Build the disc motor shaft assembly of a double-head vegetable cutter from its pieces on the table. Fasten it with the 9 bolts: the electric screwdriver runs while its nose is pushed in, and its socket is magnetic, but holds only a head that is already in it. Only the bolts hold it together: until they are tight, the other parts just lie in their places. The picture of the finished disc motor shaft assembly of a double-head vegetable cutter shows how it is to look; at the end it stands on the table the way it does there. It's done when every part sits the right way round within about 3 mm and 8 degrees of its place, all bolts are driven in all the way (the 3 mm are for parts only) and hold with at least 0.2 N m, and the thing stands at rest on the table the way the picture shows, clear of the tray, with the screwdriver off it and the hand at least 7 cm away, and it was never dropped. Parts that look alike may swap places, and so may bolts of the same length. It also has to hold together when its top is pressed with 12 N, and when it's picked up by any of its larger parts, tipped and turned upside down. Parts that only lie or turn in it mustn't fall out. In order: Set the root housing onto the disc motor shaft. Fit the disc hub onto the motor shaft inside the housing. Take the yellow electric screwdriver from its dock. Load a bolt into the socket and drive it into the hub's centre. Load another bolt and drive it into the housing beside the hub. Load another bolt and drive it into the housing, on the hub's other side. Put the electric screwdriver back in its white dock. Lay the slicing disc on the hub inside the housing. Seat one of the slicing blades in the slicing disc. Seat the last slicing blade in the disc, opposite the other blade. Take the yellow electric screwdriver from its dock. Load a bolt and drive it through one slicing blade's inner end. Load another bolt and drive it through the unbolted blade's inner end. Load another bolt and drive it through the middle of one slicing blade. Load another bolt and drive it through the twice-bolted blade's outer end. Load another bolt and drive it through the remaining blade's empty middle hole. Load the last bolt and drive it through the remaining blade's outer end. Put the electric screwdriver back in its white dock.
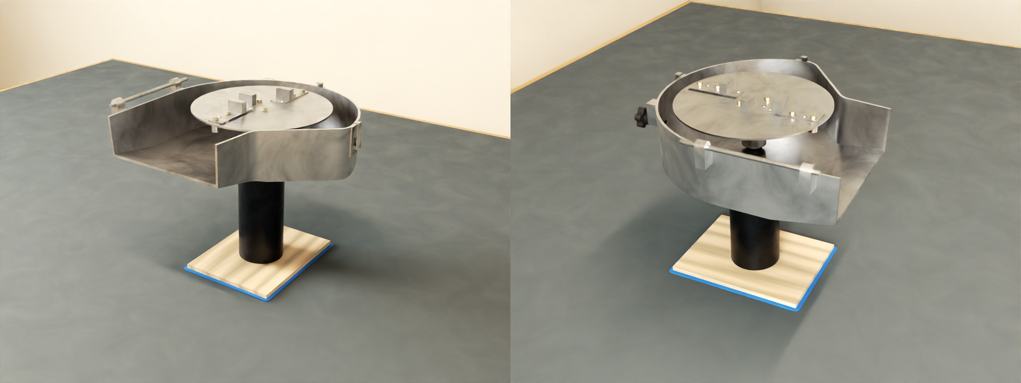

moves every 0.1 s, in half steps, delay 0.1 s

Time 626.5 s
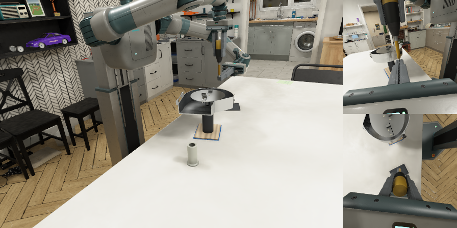C524 R561560552501600500431501572036e517487479 L561590552431516429428500569002e572544669

R497500500501468502500
R497498500501434502500
R496498501500406500500
R494498499500394500500 L497496500
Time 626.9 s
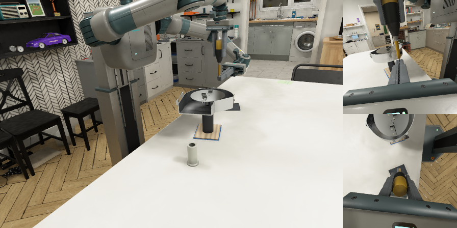C524 R562560552501600500422500562036e517488479 L561590552431516429428500569002e572544669

R494498499500390500500
R496498498501390502500
R497498500501388502500
R497498500501388502500
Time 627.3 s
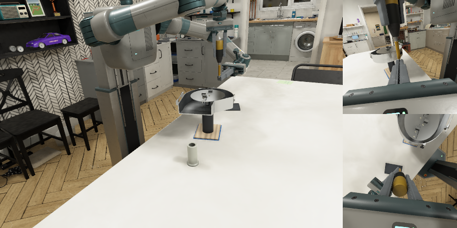C524 R561560552501600501400501506036e518492478 L561589552431515429428500570001e572544669

R496498501500388500500
R496498501500392500500
R496498501500420500500
hold
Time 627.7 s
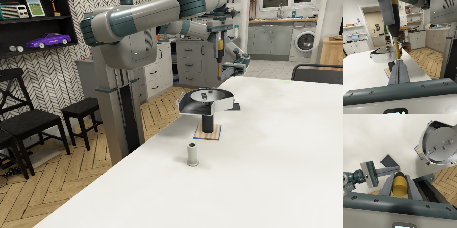C524 R561560552500600501415501447036e519496477 L561590552431516429428500570001e572544669

hold
hold
hold
hold
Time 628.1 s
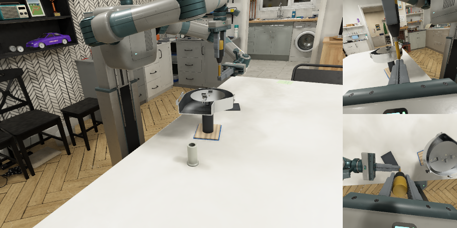C524 R562560552500600501428501431036e519497478 L561590552431516429428500570001e572544669

hold
L497498500500500500514
L497498500500500500509
R496496498
hold
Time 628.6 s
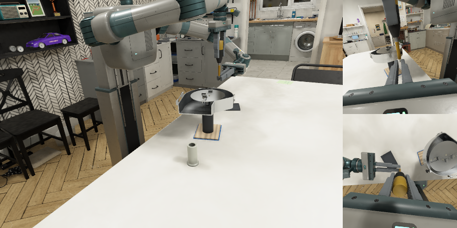C524 R561561552500600501427501431036e519497478 L562589552431515429428500570010e572544669

hold
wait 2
R497494500
R496490501
R496484501
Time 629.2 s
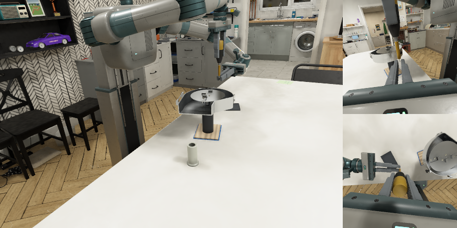C524 R561560552500600501427501431036e519497477 L561590552431515429428500570010e572544669

R496478501
R497470500
R497466500
R497472500
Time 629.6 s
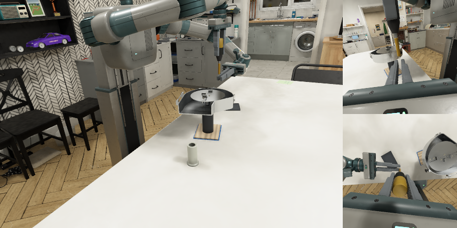C524 R561557552500600501427501431036e519495478 L561590552431515429428500570010e572544669

hold
hold
R496494498
hold
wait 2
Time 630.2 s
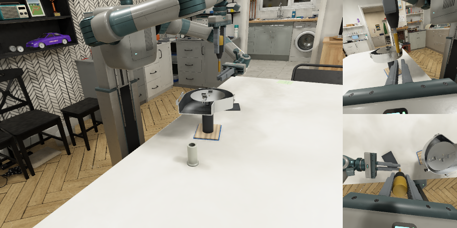C524 R561555552500600501427501431036e518494478 L561590552431515429428500570010e572544669

R496496498
R488496481500506500500
R478494459500514500500
R465492428500524500500
R454488407500532500500e459488413
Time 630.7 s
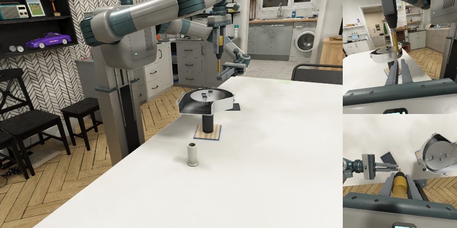C524 R560555548500600501425501434036e517493475 L562590552431515429428500570010e572544669

R447486392500538500500
R444484387500540500500
R441484387500540500500
R441484387500540503500
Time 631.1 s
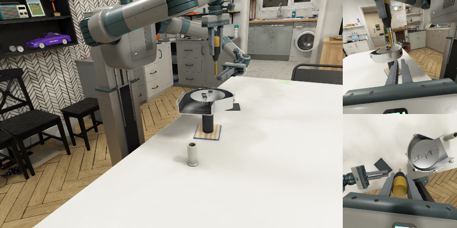C524 R552553531501600501413501451036e509491460 L561590551431515429428500570010e572544669

R442486388500540503500
R444488387500540503500
R445492386500542500500e416494413
R444496384500542500500
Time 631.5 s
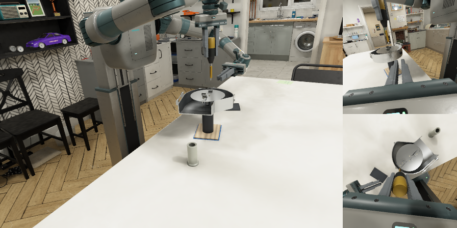C524 R543551513500600501404501472036e497490443 L561590552431515429428500570010e572544669

R444500384500542500500
R444506387498540501500
R446516390498540501500
R448528396498538501500
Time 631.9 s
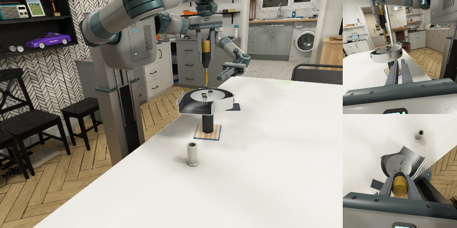C524 R535552494501600501400501495036e482491429 L561590552431515429428500570010e572544669

R461532422500528500500
R476532455500516500500
R489520483
hold
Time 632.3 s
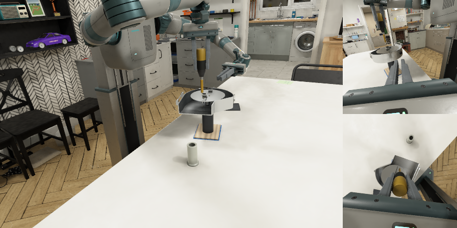C524 R529558482501600501401501511036e470495421 L561589551431516429428500570010e572544669

hold
R497498500
hold
hold
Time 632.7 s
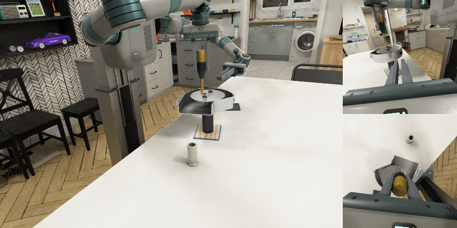C524 R529559482500600501401500511036e470496420 L562590552431515429428500570010e572544669

hold
R496500501
R496512505e504502502
R497524510
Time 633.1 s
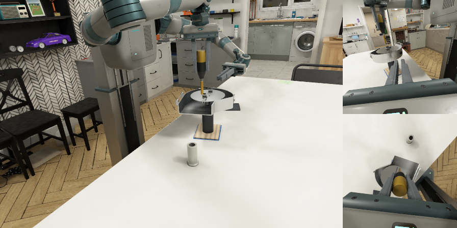C524 R529559482500600501401500511036e470496420 L561590552431515429428500570010e572544669

R499524508
R499516506
hold
R497502502
